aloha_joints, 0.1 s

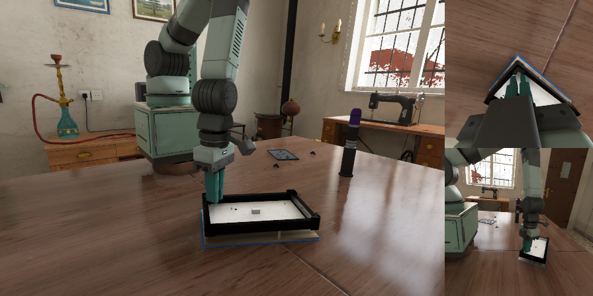R joints -11 50 -20 124 65 17 89, 374 -67 59, 0 1 -100, -43 90 1, 9. Camera 793 -322 307, -81 53 -27, 54 84 2
[-0.198, 0.873, -0.350, 2.172, 1.133, 0.302, 1.554, 0.09]

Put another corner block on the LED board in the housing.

[-0.182, 0.866, -0.334, 2.187, 1.145, 0.286, 1.532, 0.10]
